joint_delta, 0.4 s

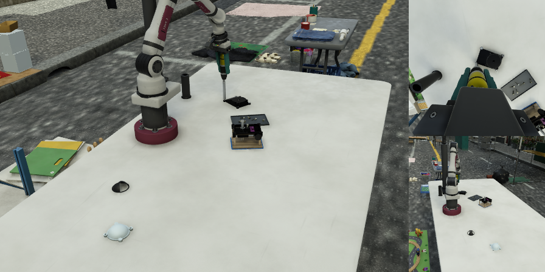R joints -72 24 108 -12 46 -12, 128 396 910, 5 15 -99, 95 -30 0, 31. Camera 815 -1242 1535, -39 79 -47, 91 42 -4

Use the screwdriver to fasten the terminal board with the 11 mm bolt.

R500482468487562479469
